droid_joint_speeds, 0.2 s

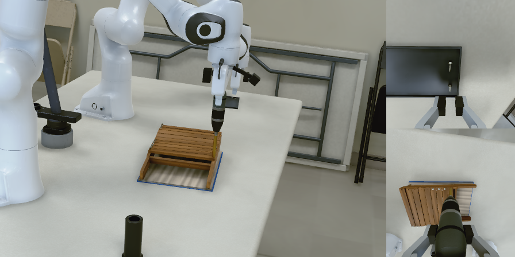R joints 14 9 21 121 -4 50 31, 525 -41 244, 0 0 -100, 11 -99 0, 37. L joints -48 31 1 125 -1 25 -39, 436 769 40, 0 0 -100, -14 99 0, 14. Camera 830 -1692 751, -21 92 -34, 97 25 8

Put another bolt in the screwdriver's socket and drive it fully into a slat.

[0.00, 0.00, 0.00, 0.00, 0.00, 0.00, 0.00, 0.98, 0.00, 0.00, 0.00, 0.00, 0.00, 0.00, 0.00, 0.83]
